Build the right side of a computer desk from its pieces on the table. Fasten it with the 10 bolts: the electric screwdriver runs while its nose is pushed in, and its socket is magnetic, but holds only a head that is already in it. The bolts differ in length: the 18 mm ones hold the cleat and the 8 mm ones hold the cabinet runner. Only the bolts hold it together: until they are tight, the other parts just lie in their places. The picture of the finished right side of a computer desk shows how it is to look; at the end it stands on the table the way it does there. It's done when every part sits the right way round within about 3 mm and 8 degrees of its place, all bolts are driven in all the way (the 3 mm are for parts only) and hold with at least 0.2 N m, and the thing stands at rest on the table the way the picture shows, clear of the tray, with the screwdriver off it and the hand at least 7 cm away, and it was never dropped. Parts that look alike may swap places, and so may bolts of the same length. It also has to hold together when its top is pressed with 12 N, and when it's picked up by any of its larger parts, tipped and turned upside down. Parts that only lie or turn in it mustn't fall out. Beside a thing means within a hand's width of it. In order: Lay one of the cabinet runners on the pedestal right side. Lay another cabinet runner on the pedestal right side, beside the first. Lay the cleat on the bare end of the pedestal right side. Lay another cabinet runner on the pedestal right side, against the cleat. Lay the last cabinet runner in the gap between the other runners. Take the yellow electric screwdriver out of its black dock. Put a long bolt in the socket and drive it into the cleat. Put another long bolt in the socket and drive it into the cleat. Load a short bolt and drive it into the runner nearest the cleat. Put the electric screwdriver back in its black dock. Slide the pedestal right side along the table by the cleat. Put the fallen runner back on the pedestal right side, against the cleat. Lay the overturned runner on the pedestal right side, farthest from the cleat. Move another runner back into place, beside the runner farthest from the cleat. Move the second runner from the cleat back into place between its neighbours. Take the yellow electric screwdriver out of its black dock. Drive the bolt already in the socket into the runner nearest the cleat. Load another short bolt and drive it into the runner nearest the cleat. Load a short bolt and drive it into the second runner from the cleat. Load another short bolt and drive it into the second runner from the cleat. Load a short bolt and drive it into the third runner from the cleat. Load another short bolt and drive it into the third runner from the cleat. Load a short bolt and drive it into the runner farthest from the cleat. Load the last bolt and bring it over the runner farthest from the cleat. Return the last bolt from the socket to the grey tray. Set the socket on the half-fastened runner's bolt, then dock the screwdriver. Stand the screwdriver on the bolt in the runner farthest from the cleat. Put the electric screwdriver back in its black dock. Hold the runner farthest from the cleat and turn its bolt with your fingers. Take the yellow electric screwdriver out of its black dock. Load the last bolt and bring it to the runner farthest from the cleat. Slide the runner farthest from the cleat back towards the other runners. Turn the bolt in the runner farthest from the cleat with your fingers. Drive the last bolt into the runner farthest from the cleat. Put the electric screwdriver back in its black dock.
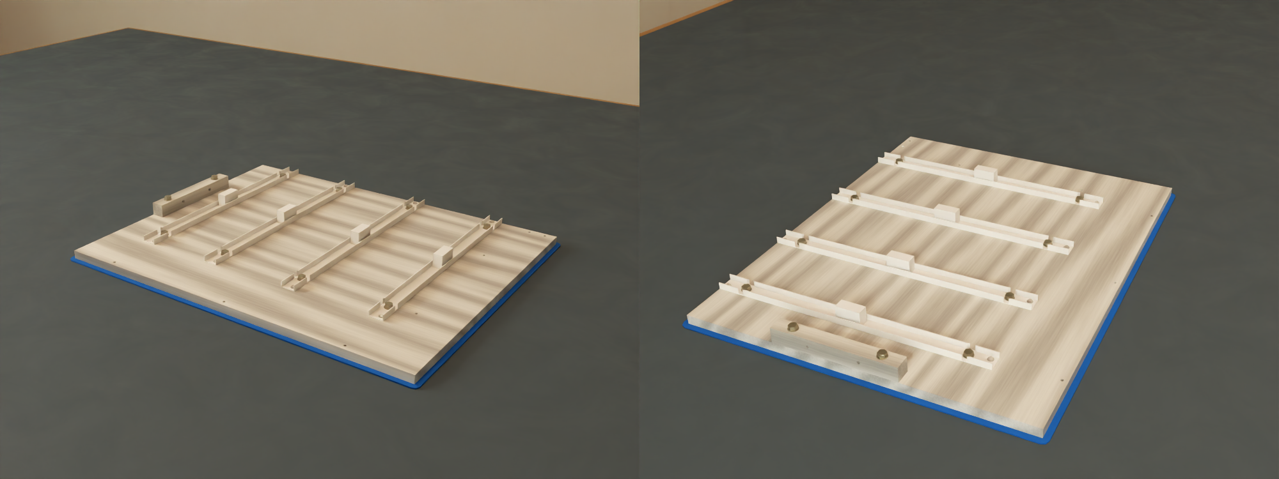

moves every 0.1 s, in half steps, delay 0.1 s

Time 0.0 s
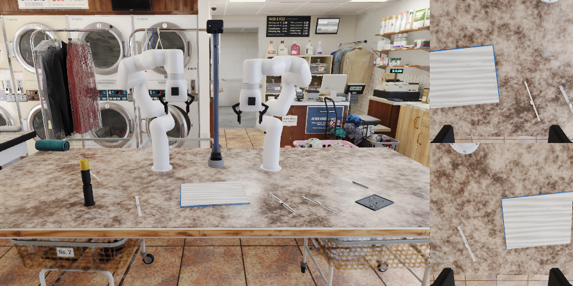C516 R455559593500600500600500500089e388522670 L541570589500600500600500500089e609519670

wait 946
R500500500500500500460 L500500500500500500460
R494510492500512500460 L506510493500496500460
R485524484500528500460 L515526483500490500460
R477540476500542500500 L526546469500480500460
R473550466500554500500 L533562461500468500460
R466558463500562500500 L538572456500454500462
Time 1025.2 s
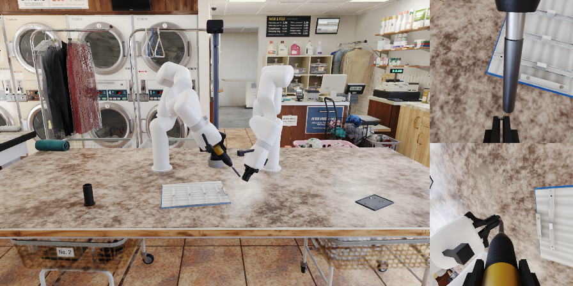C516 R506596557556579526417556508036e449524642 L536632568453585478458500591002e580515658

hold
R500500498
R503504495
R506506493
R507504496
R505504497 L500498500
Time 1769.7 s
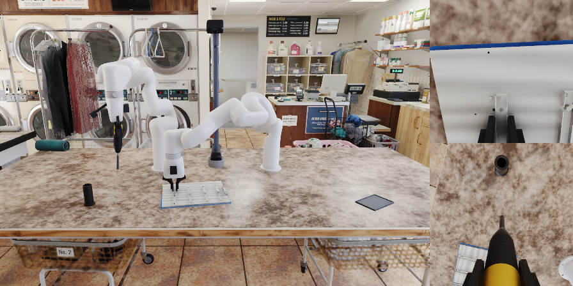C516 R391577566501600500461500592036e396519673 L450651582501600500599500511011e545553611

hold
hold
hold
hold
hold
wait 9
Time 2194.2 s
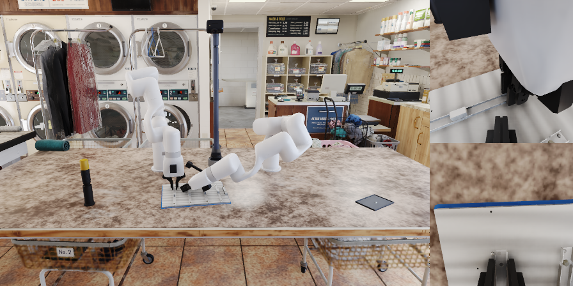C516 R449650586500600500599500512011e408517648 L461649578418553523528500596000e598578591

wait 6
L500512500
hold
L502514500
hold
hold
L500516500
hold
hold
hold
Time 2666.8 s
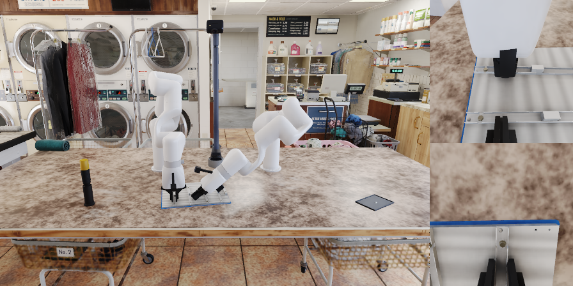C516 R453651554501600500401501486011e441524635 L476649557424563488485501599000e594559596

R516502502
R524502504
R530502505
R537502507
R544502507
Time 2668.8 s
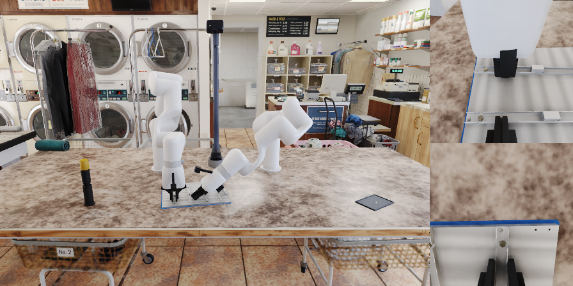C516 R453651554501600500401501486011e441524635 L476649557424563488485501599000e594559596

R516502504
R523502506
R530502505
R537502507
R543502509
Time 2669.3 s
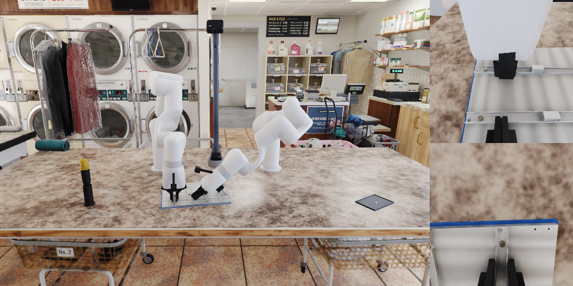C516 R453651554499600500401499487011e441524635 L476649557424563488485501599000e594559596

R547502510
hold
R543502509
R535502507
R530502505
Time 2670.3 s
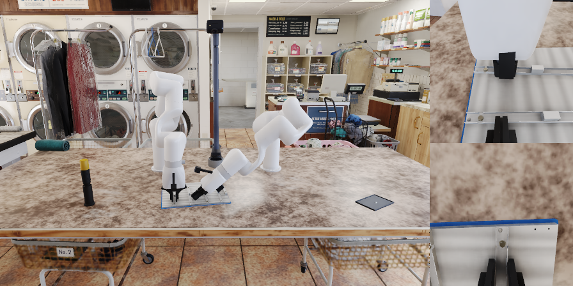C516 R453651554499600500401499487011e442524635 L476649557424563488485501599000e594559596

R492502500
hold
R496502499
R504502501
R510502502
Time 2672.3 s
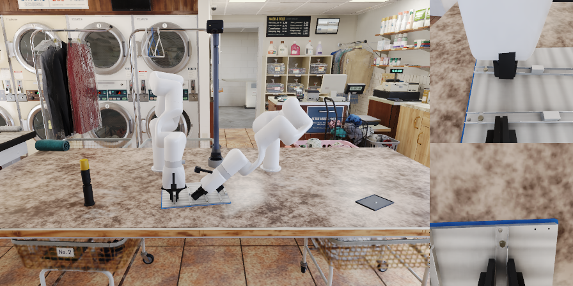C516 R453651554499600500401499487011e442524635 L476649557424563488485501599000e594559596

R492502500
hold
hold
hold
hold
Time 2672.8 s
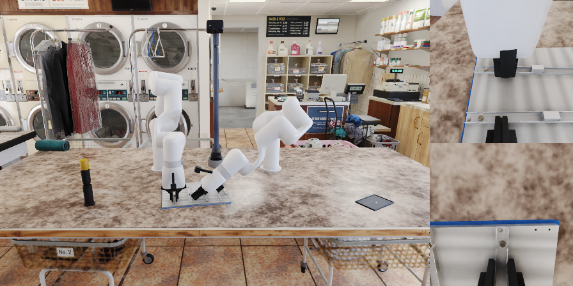C516 R453651554501600500401501486011e441524635 L476649557424563488485501599000e594559596

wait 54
R496502499
R504502501
R510502502
R517502504
R523502506
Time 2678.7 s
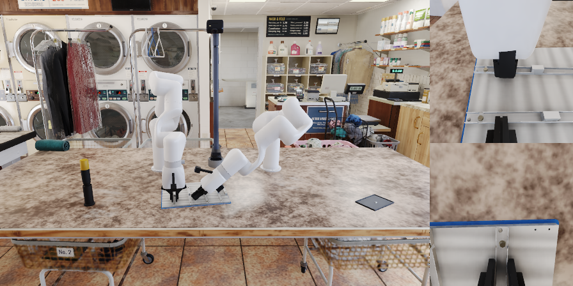C516 R453651554500600500401500487011e441524635 L476649557424563488485501599000e594559596

R532502506
R537502507
R546502507
R548502508
hold
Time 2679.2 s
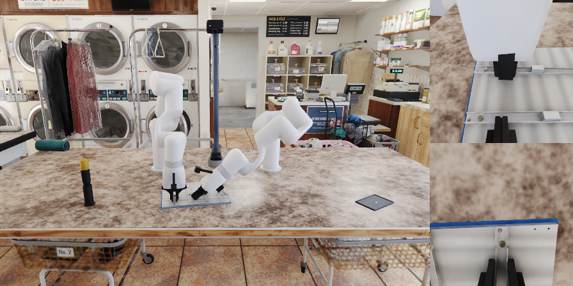C516 R453651554498600500401498488011e442525635 L476649557424563488485501599000e594559596

R541502508
R535502507
R528502505
R522502503
R514502501
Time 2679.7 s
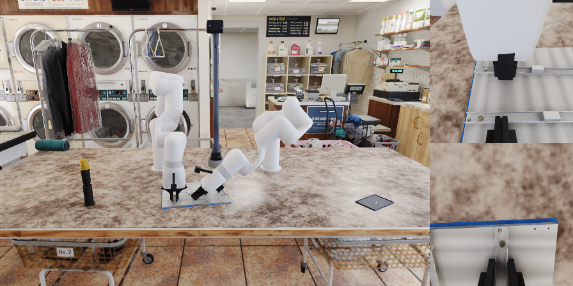C516 R453651554498600500401498488011e442525635 L476649557424563488485501599000e594559596

R508502502
R500502500
R494502499
R492502500
hold
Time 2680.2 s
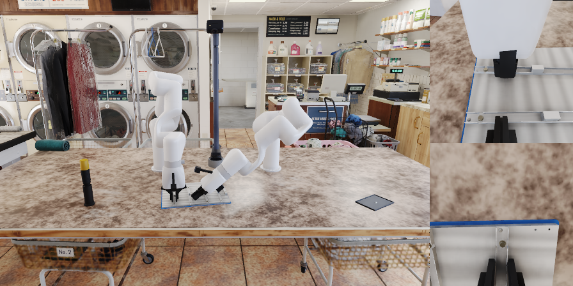C516 R453651554500600500401500486011e441524635 L476649557424563488485501599000e594559596

R496502499
R504502501
R510502502
R517502504
R524502504
R532502506
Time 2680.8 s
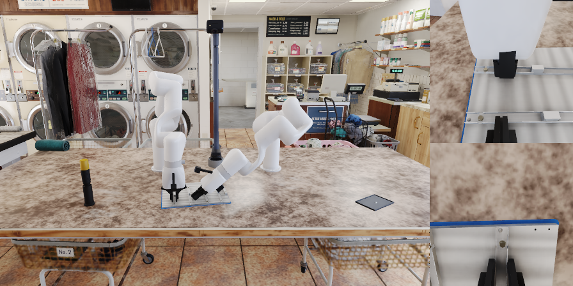C516 R453651554499600500401499487011e441524635 L476649557424563488485501599000e594559596

R537502507
R545502509
R548502508
hold
R541502508
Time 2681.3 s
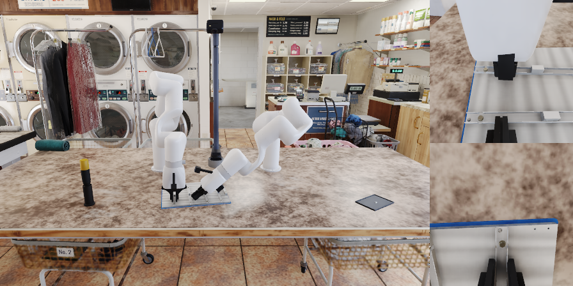C516 R453651554498600500401498488011e442525635 L476649557424563488485501599000e594559596

R535502507
R528502505
R521502505
R514502503
R508502502
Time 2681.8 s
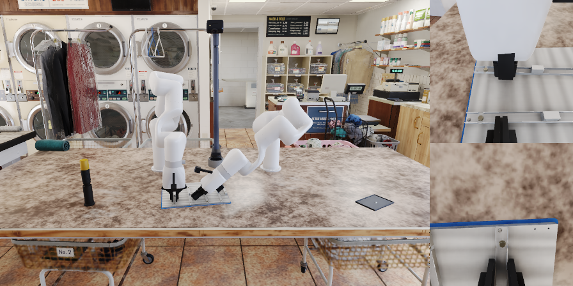C516 R453651554499600500401499488011e441524635 L476649557424563488485501599000e594559596

R500502500
R494502500
R492502500
hold
R496502499
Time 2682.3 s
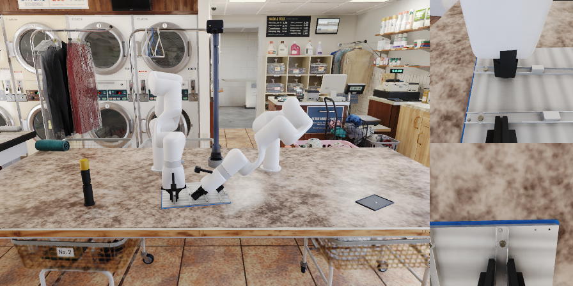C516 R453651554501600500401500486011e441524635 L476649557424563488485501599000e594559596

R504502501
R510502502
R517502504
R523502506
R532502506
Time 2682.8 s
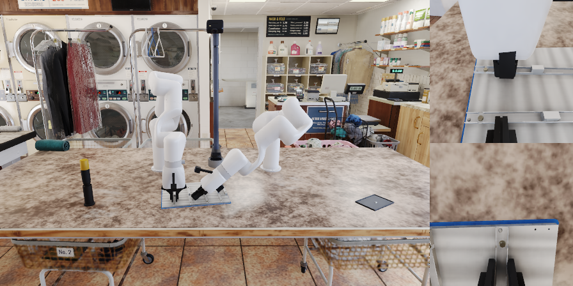C516 R453651554499600500401499487011e441524635 L476649557424563488485501599000e594559596

R537502507
R545502509
R547502510
hold
R541502508
R535502507
R530502505
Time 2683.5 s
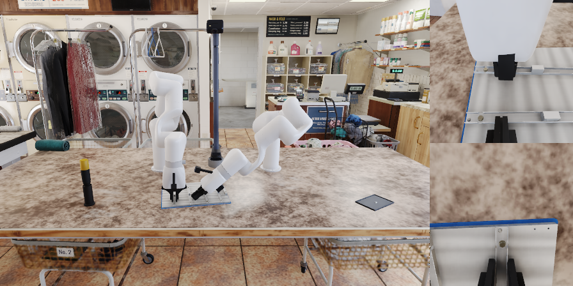C516 R453651554498600500401498488011e442524635 L476649557424563488485501599000e594559596

R521502505
R514502503
R507502504
R500502502
R494502500
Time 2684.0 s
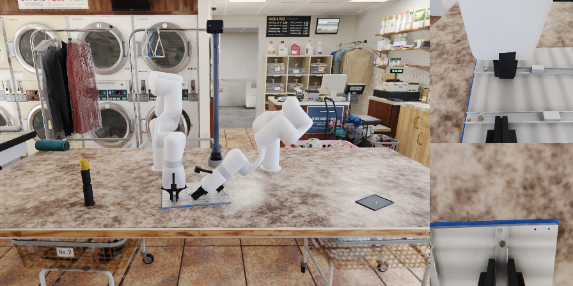C516 R453651554499600500401499487011e441524635 L476649557424563488485501599000e594559596

R492502500e504500501
hold
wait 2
R490502499
hold
hold
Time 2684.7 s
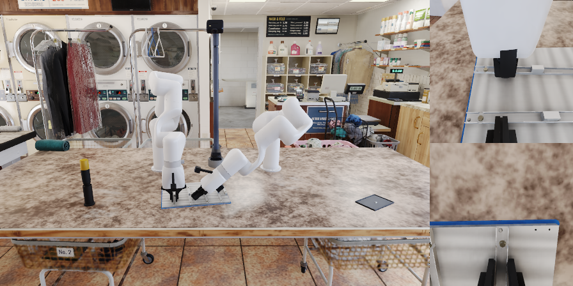C516 R453651554501600500401501486011e441524635 L476649557424563488485501599000e594559596

hold
hold
hold
hold
hold
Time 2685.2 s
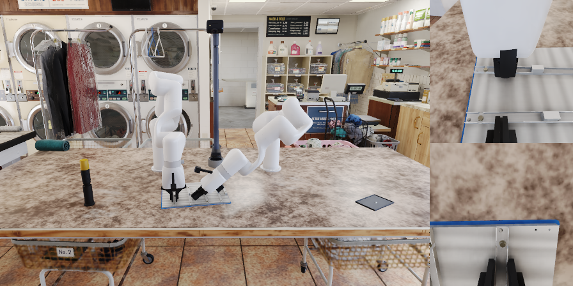C516 R453651554501600500401501486011e441524635 L476649557424563488485501599000e594559596

hold
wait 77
R492502500
R498502501
R505502503
R512502503
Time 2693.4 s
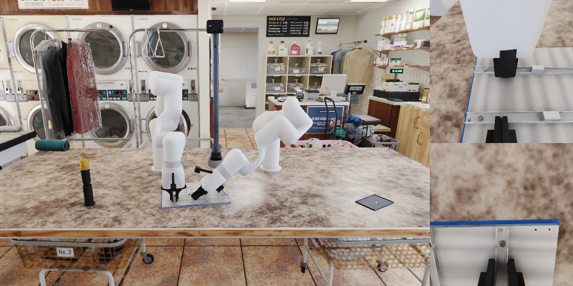C516 R453651554501600500401501486011e441524635 L476649557424563488485501599000e594559596

R517502504
R523502506
R529502507
hold
R532502506
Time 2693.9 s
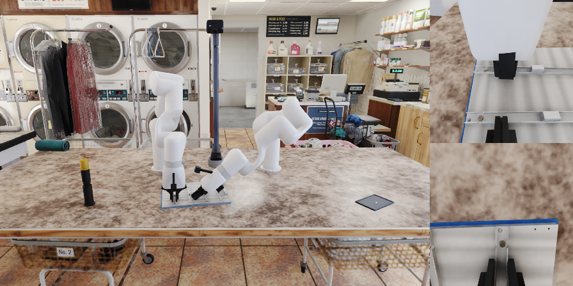C516 R453651554499600500401499487011e442525635 L476649557424563488485501599000e594559596

hold
R533502506
hold
R535502507
R537502507
hold
R540502506
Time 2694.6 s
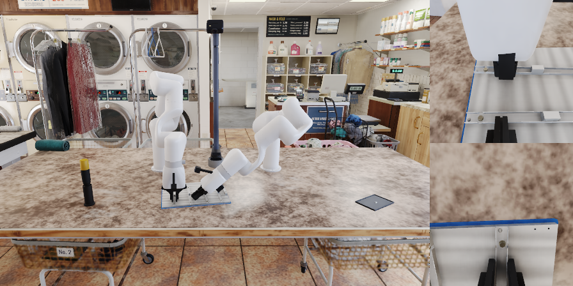C516 R453651554498600500401498487011e442525635 L476649557424563488485501599000e594559596

hold
R542502506
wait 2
R544502507
hold
R546502507
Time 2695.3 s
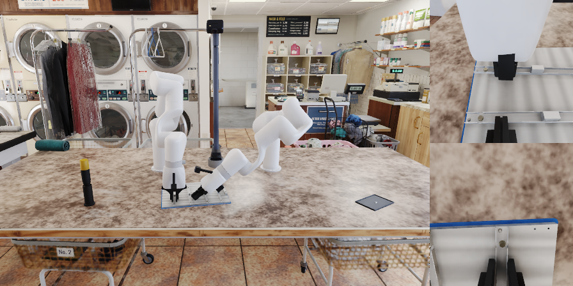C516 R453651554498600500401498488011e442525635 L476649557424563488485501599000e594559596

hold
R548502508
hold
R549502508
hold
hold
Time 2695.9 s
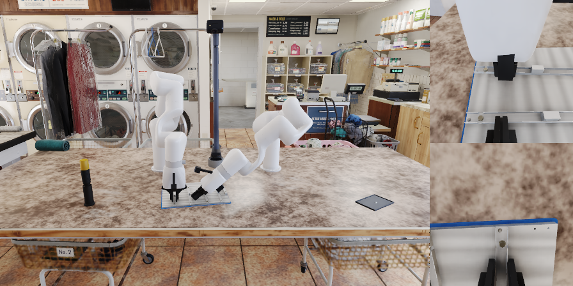C516 R453651554498600500401498488011e442525635 L476649557424563488485501599000e594559596

hold
hold
hold
hold
hold
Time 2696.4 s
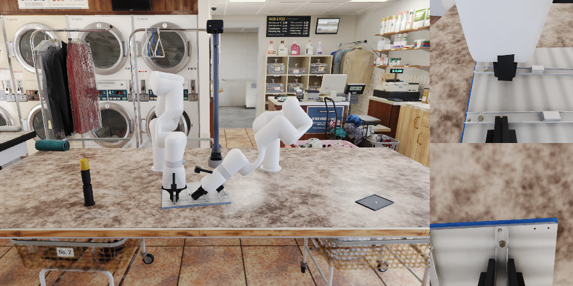C516 R453651554498600500401498488011e442525635 L476649557424563488485501599000e594559596

hold
hold
hold
hold
hold
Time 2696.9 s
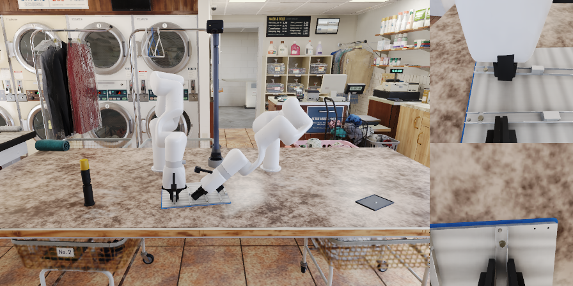C516 R453651554498600500401498489011e442525635 L476649557424563488485501599000e594559596

hold
hold
hold
hold
hold
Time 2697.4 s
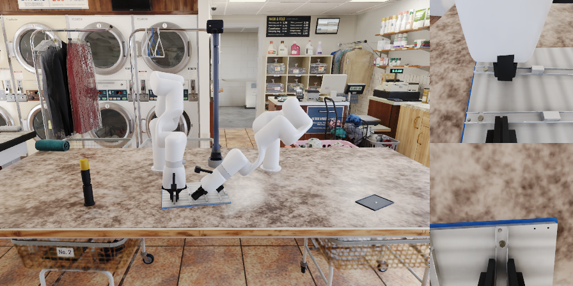C516 R453651554498600500401498489011e442525635 L476649557424563488485501599000e594559596

hold
hold
hold
hold
hold
hold
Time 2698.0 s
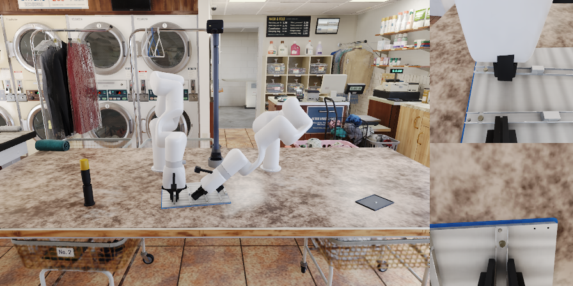C516 R453651554498600500401498489011e442525635 L476649557424563488485501599000e594559596

hold
hold
hold
hold
hold
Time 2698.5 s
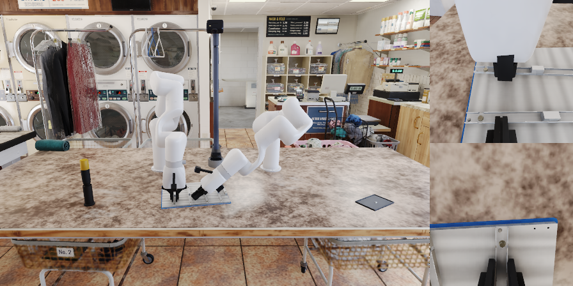C516 R453651554497600500401497489011e442525635 L476649557424563488485501599000e594559596

hold
hold
hold
hold
hold
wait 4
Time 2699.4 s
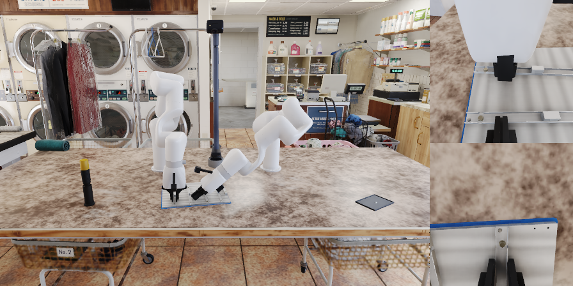C516 R453651554497600500401497489011e443525635 L476649557424563488485501599000e594559596

hold
hold
hold
hold
hold
hold
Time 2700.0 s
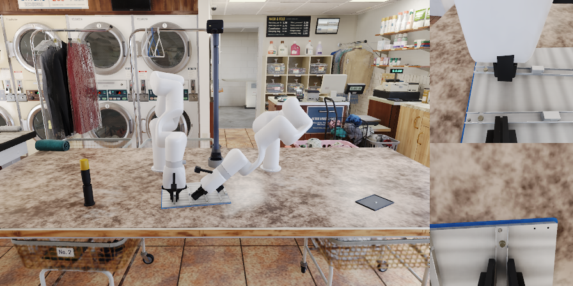C516 R453651554497600500401497489011e443525635 L476649557424563488485501599000e594559596

hold
hold
hold
hold
hold
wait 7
